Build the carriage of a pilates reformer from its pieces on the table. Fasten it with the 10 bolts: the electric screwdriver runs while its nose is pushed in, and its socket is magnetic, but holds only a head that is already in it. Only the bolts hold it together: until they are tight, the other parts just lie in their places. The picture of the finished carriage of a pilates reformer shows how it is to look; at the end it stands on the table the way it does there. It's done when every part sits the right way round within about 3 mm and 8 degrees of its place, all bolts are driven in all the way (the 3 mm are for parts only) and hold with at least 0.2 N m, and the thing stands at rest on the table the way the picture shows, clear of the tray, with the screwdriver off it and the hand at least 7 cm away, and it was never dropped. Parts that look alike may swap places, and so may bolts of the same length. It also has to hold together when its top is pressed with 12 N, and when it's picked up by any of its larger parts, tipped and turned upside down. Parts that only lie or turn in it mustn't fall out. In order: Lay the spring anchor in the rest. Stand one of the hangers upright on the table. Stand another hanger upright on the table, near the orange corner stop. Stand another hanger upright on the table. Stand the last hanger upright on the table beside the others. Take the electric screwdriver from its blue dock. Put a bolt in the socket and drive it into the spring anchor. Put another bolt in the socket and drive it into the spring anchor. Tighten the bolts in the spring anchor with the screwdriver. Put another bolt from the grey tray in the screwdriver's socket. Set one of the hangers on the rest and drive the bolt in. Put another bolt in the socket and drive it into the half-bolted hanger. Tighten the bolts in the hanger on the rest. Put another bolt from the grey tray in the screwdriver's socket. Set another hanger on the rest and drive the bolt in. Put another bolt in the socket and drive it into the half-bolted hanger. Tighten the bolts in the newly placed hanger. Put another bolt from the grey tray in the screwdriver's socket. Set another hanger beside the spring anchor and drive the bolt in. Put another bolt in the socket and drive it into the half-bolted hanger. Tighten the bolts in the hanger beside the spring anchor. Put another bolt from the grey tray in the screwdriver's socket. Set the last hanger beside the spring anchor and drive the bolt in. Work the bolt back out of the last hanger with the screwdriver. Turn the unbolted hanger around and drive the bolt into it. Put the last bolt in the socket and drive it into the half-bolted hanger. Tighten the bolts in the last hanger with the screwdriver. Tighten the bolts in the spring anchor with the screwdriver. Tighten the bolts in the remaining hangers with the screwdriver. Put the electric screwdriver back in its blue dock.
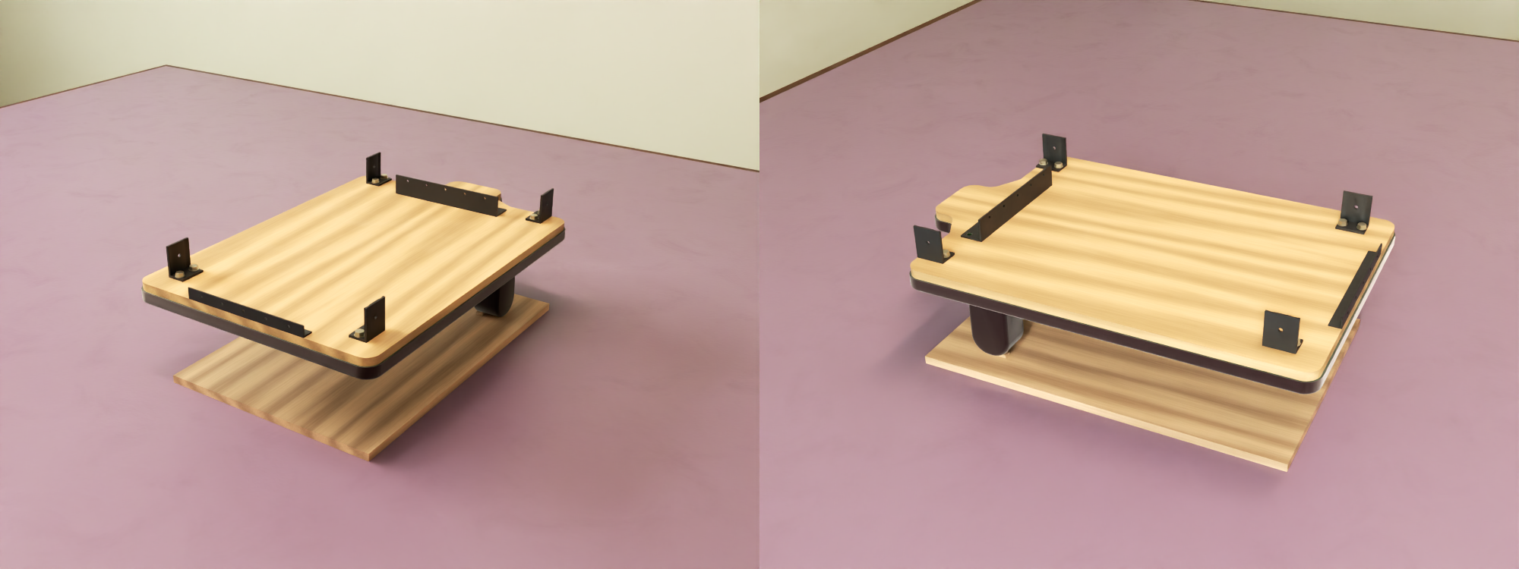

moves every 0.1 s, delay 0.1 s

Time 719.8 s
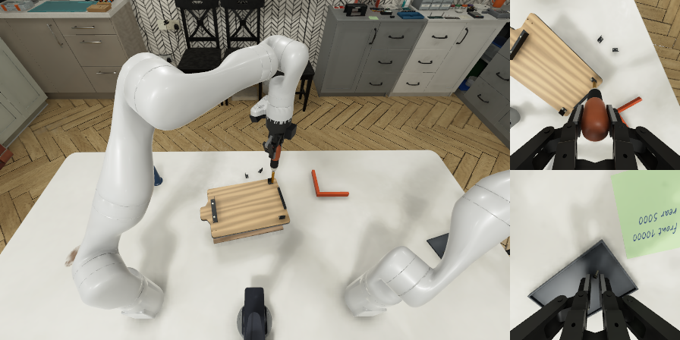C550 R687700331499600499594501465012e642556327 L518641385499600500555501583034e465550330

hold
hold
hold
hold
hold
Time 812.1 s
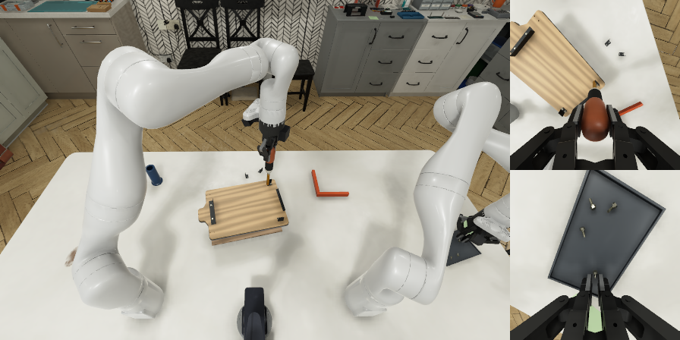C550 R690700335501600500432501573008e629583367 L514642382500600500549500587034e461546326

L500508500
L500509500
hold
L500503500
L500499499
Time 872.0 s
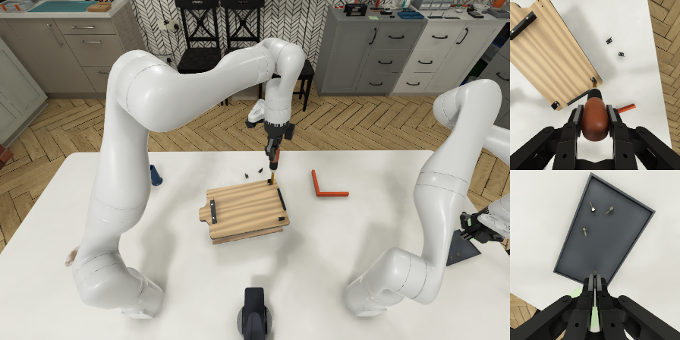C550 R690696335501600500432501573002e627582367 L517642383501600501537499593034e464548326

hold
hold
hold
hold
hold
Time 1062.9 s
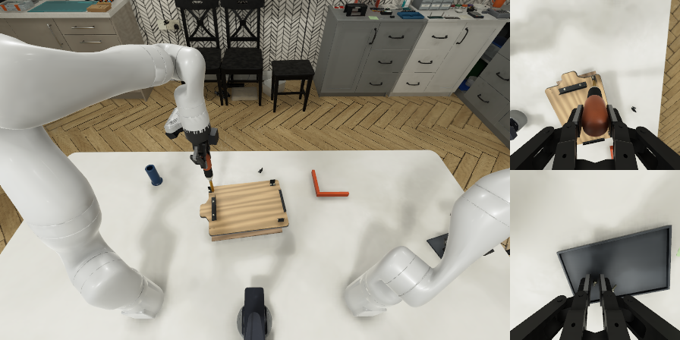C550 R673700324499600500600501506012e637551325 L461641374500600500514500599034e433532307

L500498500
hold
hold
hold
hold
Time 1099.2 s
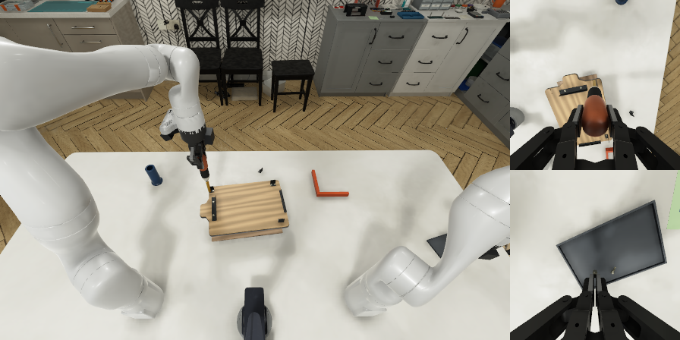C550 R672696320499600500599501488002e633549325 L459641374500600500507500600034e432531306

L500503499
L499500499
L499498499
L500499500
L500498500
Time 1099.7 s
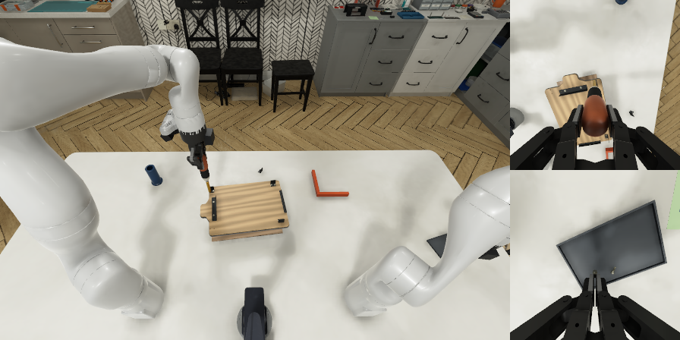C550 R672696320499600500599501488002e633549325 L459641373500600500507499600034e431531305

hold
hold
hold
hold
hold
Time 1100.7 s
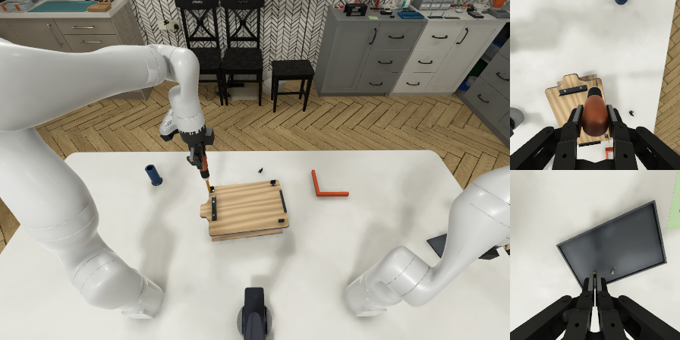C550 R672696320499600500599501488002e633549325 L459641373500600501507499600034e431531305

hold
hold
hold
hold
hold
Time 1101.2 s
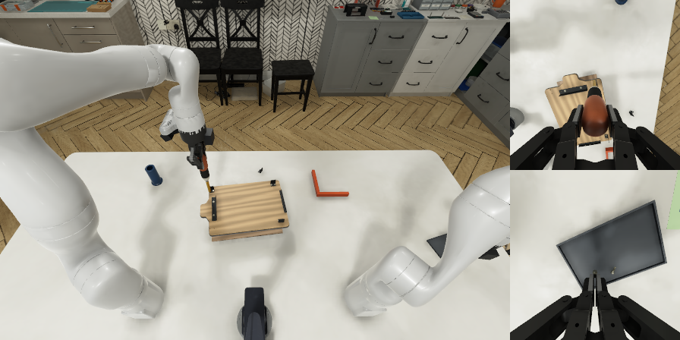C550 R672696320499600500599501488002e633549325 L459641373500600501507499600034e431531305

hold
hold
hold
hold
hold
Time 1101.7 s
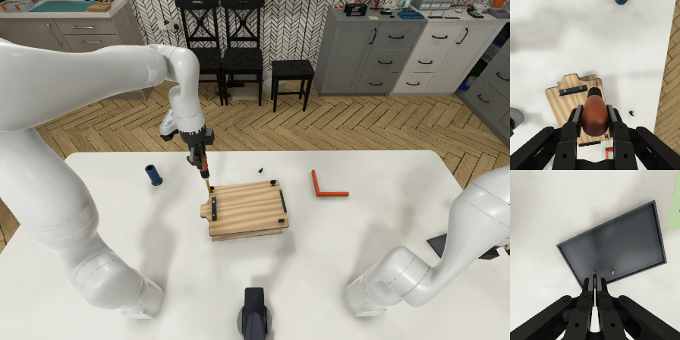C550 R672696320499600500599501488002e633549325 L459641373500600501507499600034e431531305

hold
hold
hold
L500501500
L501505500
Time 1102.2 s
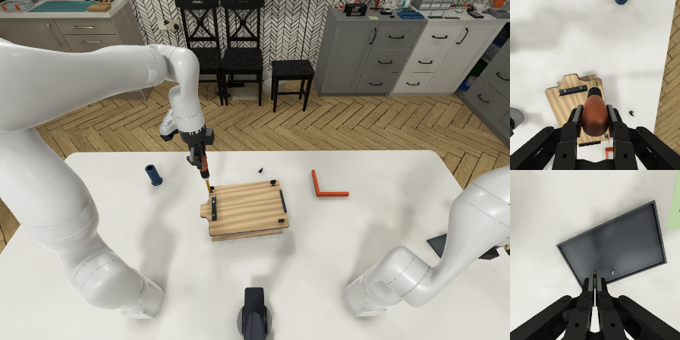C550 R672696320499600500599501488002e633549325 L459641373500600501507499600034e431531305

L501506500
hold
L500502500
L500499499
L500498499
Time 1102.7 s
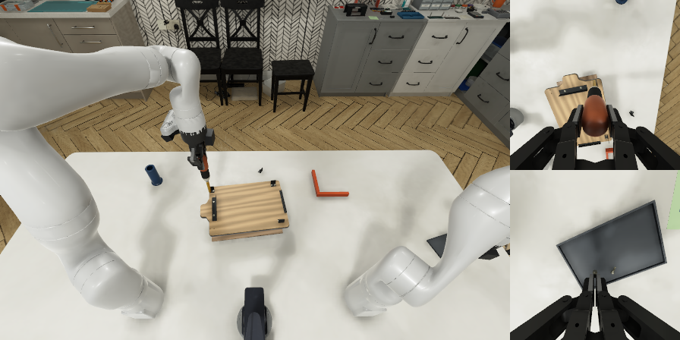C550 R672696320499600500599501488002e633549325 L459641373500600500507500600034e432531306

L500498499
L500498500
hold
hold
hold
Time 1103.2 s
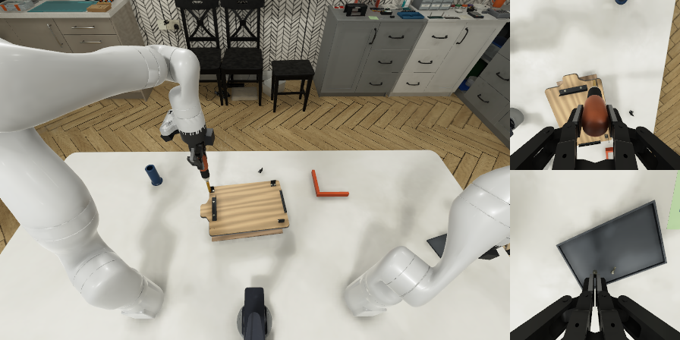C550 R672696320499600500599501488002e633549325 L459641373500600501507499600034e431531305

hold
hold
hold
hold
hold
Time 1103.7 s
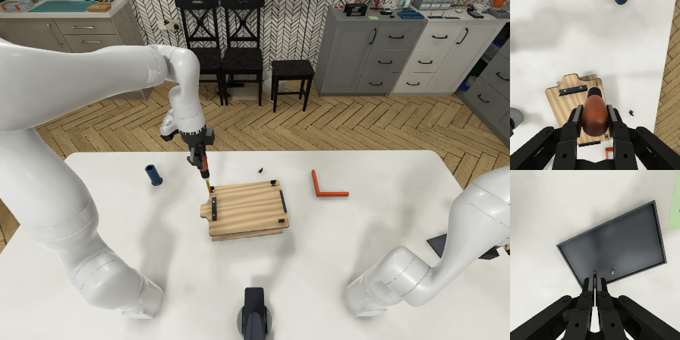C550 R672696320499600500599501488002e633549325 L459641373500600501507499600034e431531305

hold
hold
hold
hold
hold
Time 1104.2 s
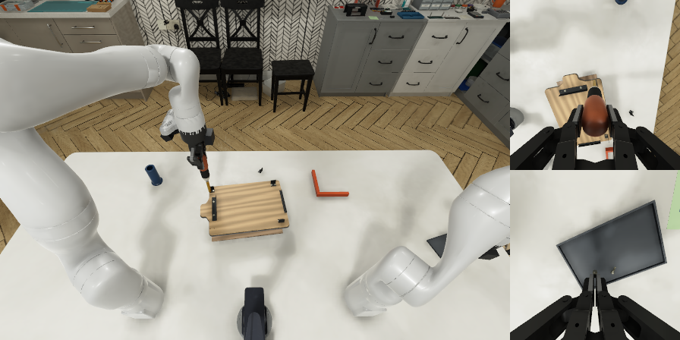C550 R672696320499600500599501488002e633549325 L459641373500600501507499600034e431531305

hold
hold
hold
hold
hold
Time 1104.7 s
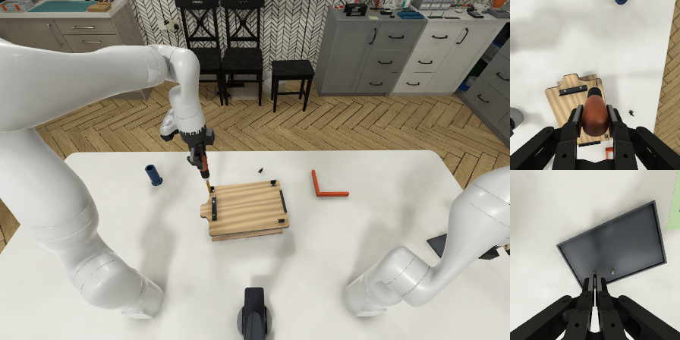C550 R672696320499600500599501488002e633549325 L459641373500600501507499600034e431531305

hold
hold
hold
hold
hold
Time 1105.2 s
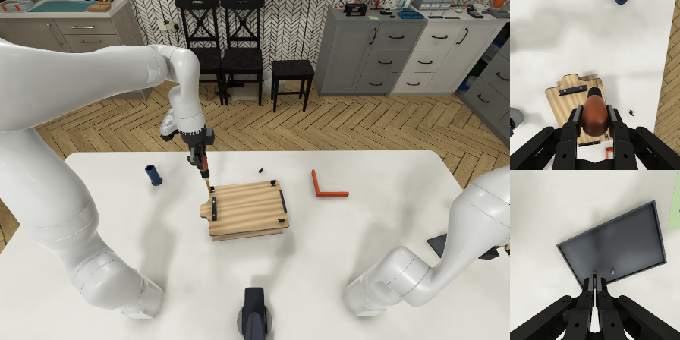C550 R672696320499600500599501488002e633549325 L459641373500600501507499600034e431531305

L500503500
L500506500
L500506500
hold
L500501500
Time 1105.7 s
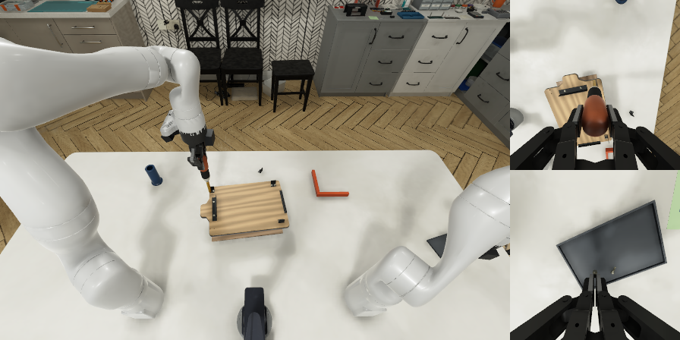C550 R672696320499600500599501488002e633549325 L459641373500600501507499600034e432531306

L499498500
L499497500
L499497500
hold
hold
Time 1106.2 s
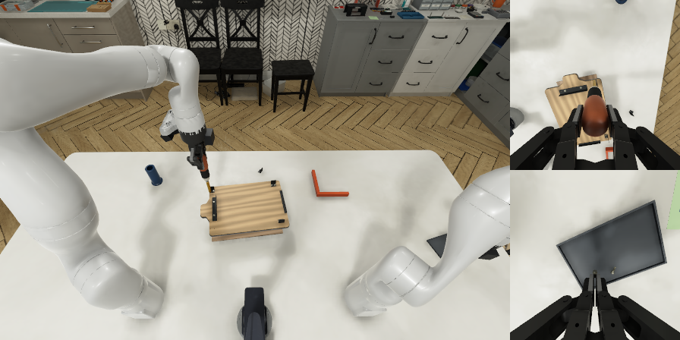C550 R672696320499600500599501488002e633549325 L459641373501600501507499600034e431531305

hold
hold
hold
hold
hold
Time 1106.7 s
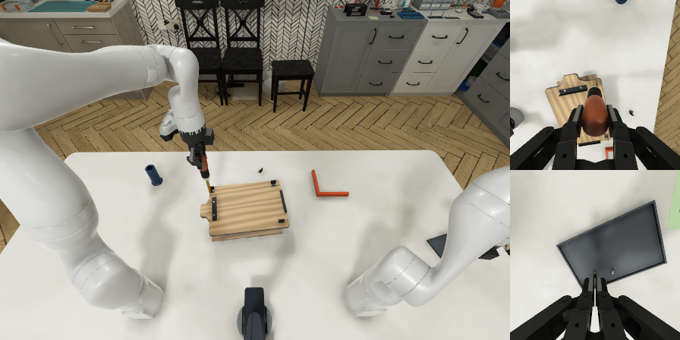C550 R672696320499600500599501488002e633549325 L459641373501600501507499600034e431531305

hold
hold
hold
hold
hold
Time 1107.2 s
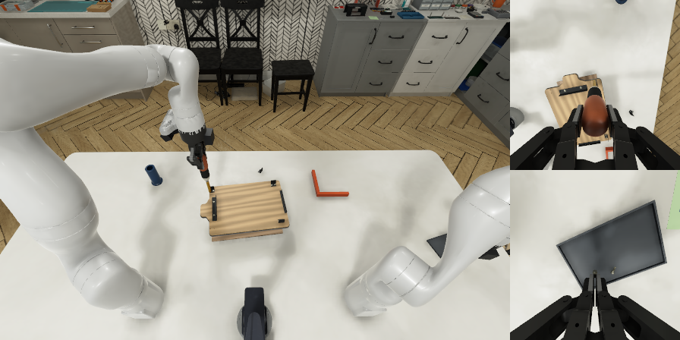C550 R672696320499600500599501488002e633549325 L459641373501600501507499600034e431531305

hold
hold
hold
hold
hold
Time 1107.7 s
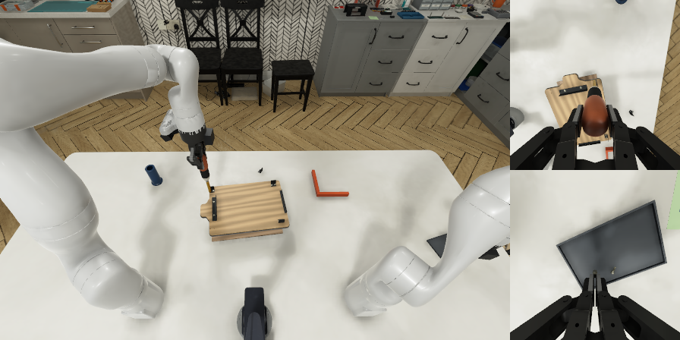C550 R672696320499600500599501488002e633549325 L459641373501600501507499600034e431531305

hold
hold
hold
hold
hold
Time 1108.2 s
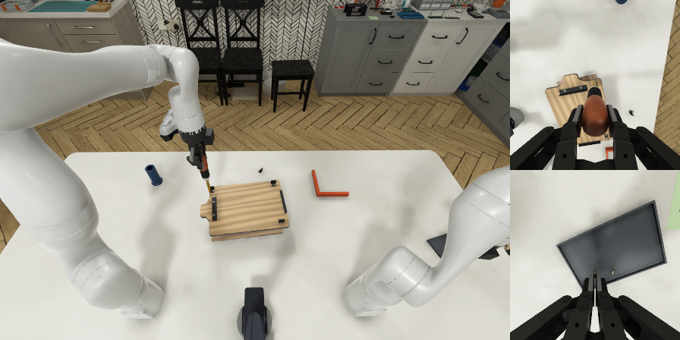C550 R672696320499600500599501488002e633549325 L459641373501600501507499600034e431531305

L500499500
L500502500
L501506500
L501507500
hold
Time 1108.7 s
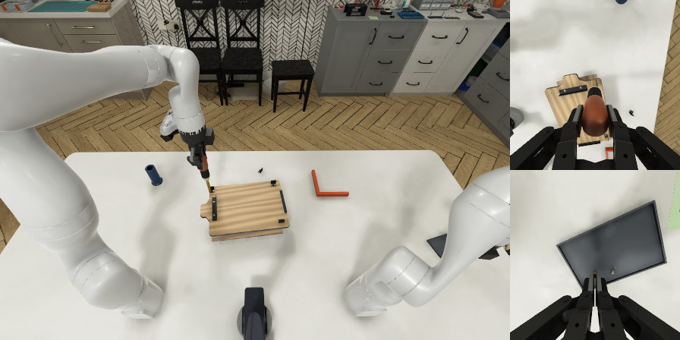C550 R672696320499600500599501488002e633549325 L459641373501600500507499600034e432531306

L500501500500500500500
L500498500
L500497500
L500497499
hold
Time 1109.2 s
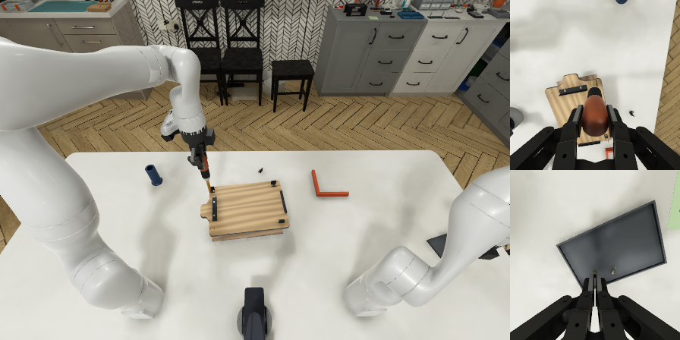C550 R672696320499600500599501488002e633549325 L459641373500600500507500600034e432531306

L500498500
hold
hold
hold
hold
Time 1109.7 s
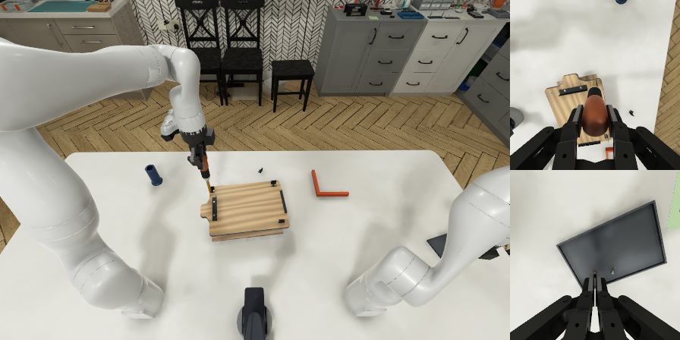C550 R672696320499600500599501488002e633549325 L459641373500600501507499600034e432531305

hold
hold
hold
hold
hold
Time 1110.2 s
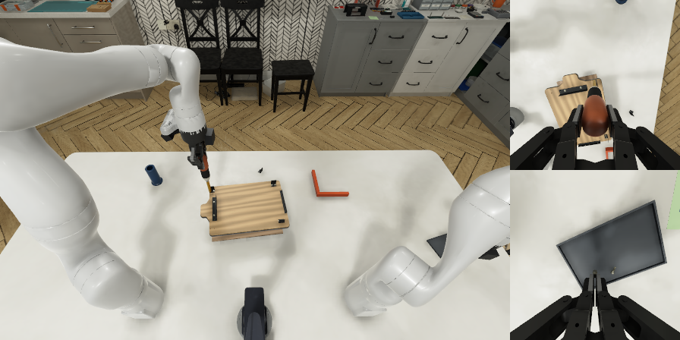C550 R672696320499600500599501488002e633549325 L459641373500600500507499600034e432531305

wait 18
L500499500500498500500
L500498500500496500500
L501498500500495500500
L501497500500496500500
L500496500500500500500
L500495500500503500500
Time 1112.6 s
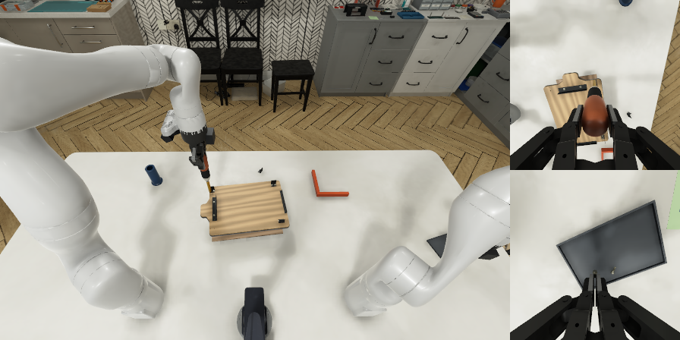C550 R672696320499600500599501488002e633549325 L459641373500600501502499600034e432531305

L500495500500500500500
L500497500500497500500
hold
L501499500500499500500
hold
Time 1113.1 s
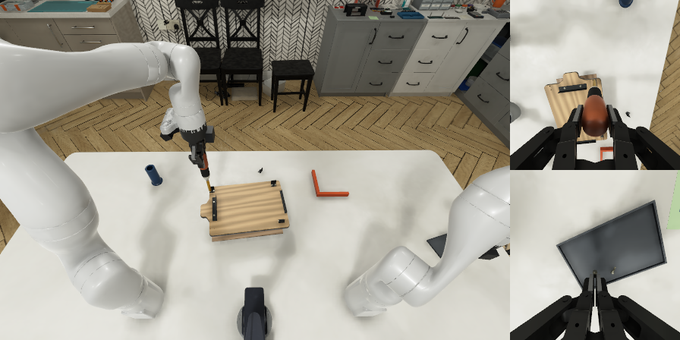C550 R672696320499600500599501488002e633549325 L459639373500600501501499600034e431531305

L500499500
hold
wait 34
L501499500
L504500500
L507500501
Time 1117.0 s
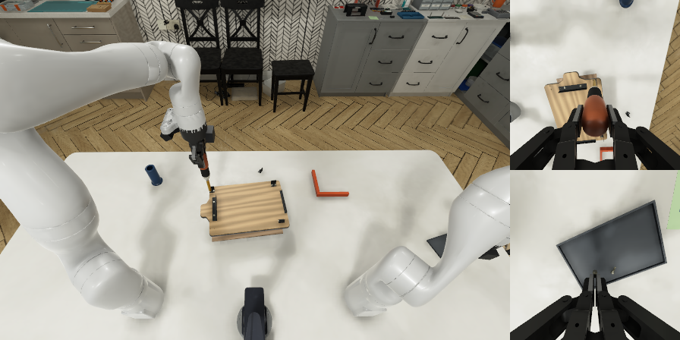C550 R672696320499600500599501488002e633549325 L459639373500600501500499600034e432531305

L508501501
L506501501
L503502500
L501501500
hold
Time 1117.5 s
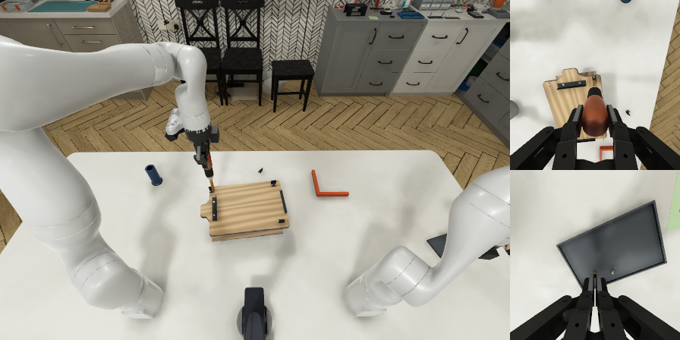C550 R672696320499600500599501488002e633549325 L462640374500600501500499600034e433531306

L500500500
L499500500
hold
hold
hold
hold
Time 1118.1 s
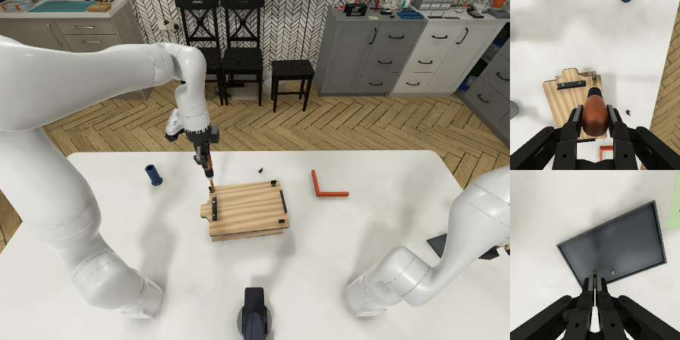C550 R672696320499600500599501488002e633549325 L462640374500600501500499600034e433531306

L500502500
L500505499
L500508499
hold
L500504500
L500502501
L500500500
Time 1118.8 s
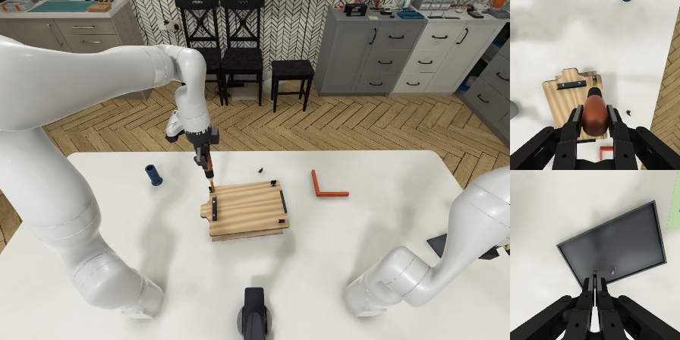C550 R672696320499600500599501488002e633549325 L462641374500600500500500600034e433532307

L500499500
L500500500
L500499500
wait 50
L500500500
L499504500
L499506500
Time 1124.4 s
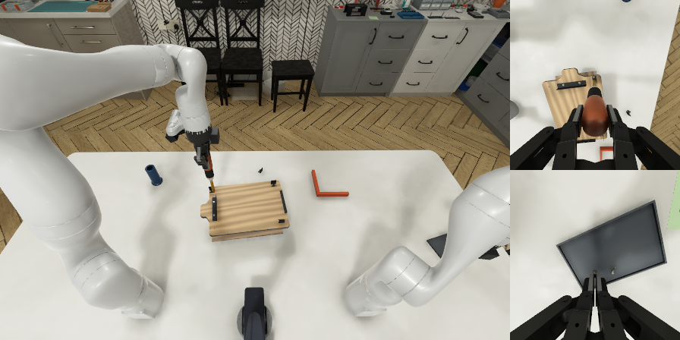C550 R672696320499600500599501488002e633549325 L462641374500600500500500600034e433532306

L499506500
hold
L500501500
L500498500
L500498500
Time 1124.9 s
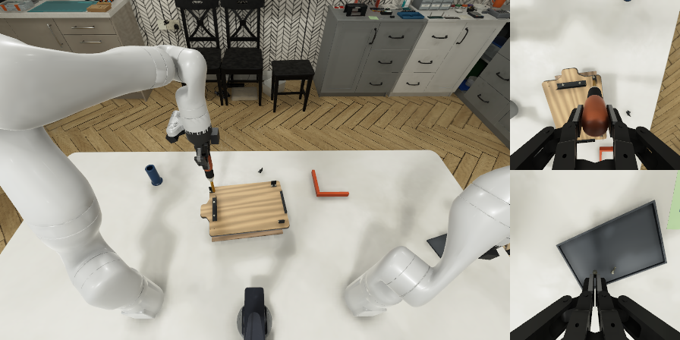C550 R672696320499600500599501488002e633549325 L462641374500600500500500600034e433532307

L500498500
L500498500
hold
hold
hold
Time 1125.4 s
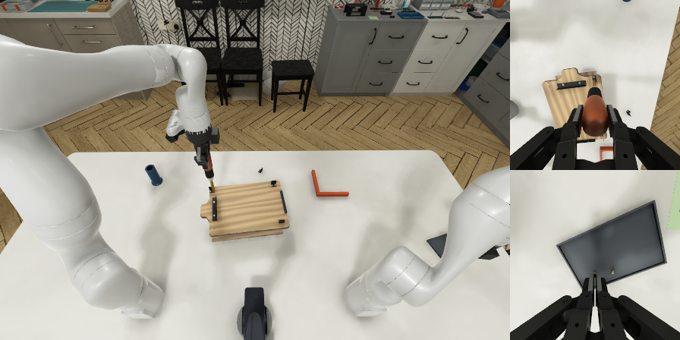C550 R672696320499600500599501488002e633549325 L462641373500600500500500600034e433532306

hold
hold
hold
hold
hold
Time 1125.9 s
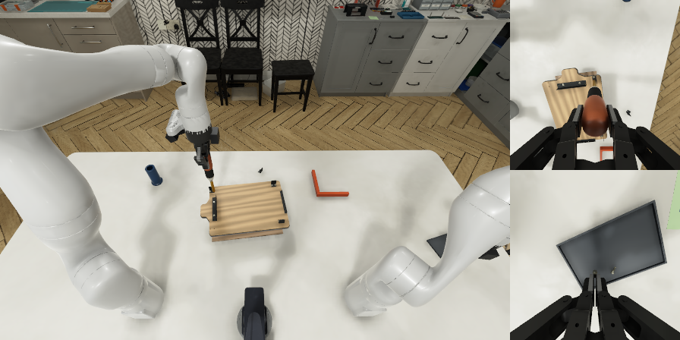C550 R672696320499600500599501488002e633549325 L463641374500600500500500600034e433532306

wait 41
L500499500500498500500
L500499500500496500500
L500498500500495500500
L501497500
L500496500500501500500
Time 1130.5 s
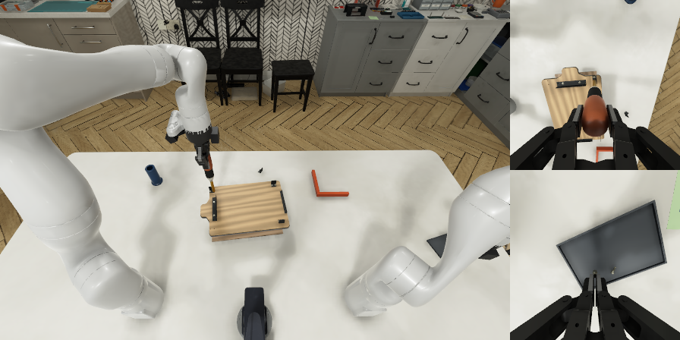C550 R672696320499600500599501488002e633549325 L463641374500600500495500600034e433532306

L500495500
L500496500500499500500
L500497500500497500500
hold
hold
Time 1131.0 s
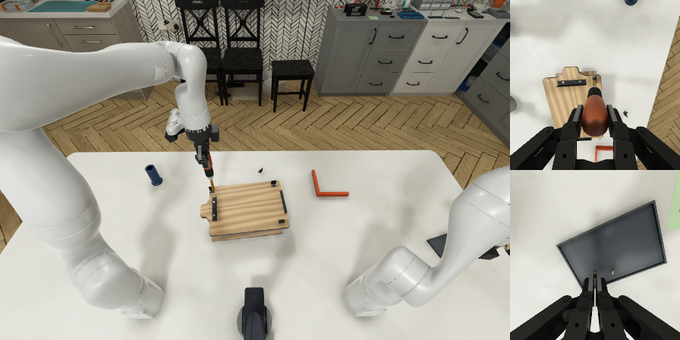C550 R672696320499600500599501488002e633549325 L463639373500600500494500600034e433531306

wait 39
L497499499
L493500499
L491501499
L493502499
L497501499
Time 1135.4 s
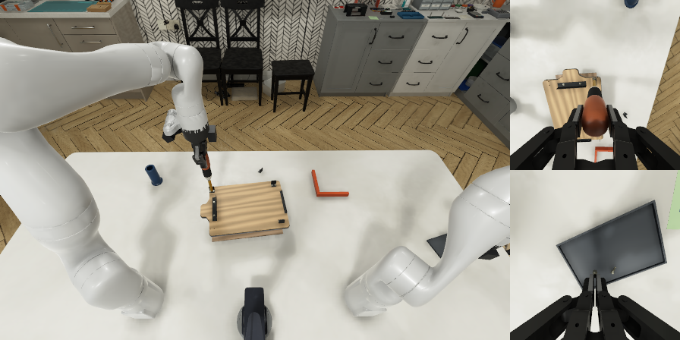C550 R672696320499600500599501488002e633549325 L460639373500600500494500600034e432531305

L499500500
L500500500
L500500501
L499500501
L499500500
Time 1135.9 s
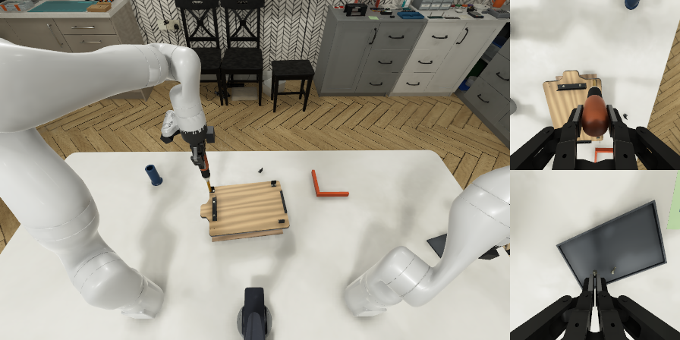C550 R672696320499600500599501488002e633549325 L459640373500600501494500600034e432531305

L499500499
hold
hold
L500501500
L500503500
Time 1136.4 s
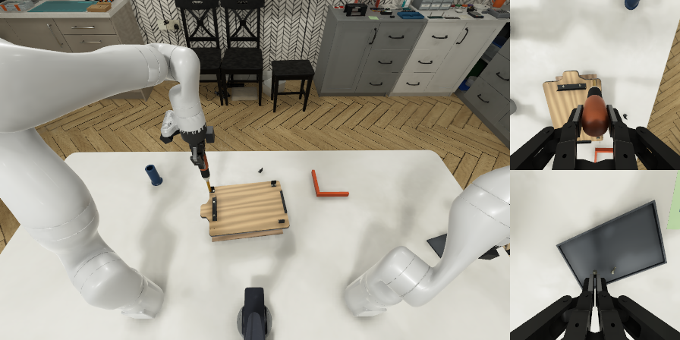C550 R672696320499600500599501488002e633549325 L459640373500600501494499600034e432531305

L500506500
L500507500
hold
L500501500
L500499500
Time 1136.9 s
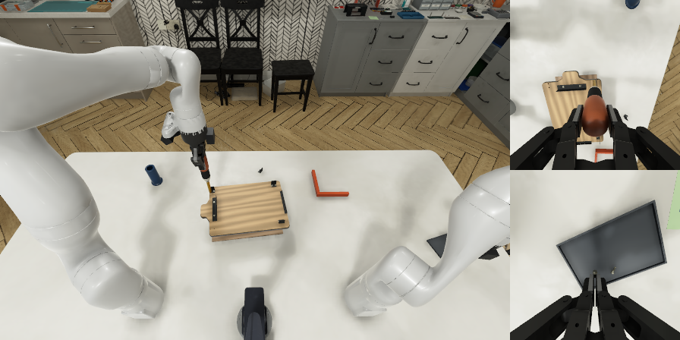C550 R672696320499600500599501488002e633549325 L459641373500600500494500600034e432531306

L500498500
L500498500
hold
hold
hold
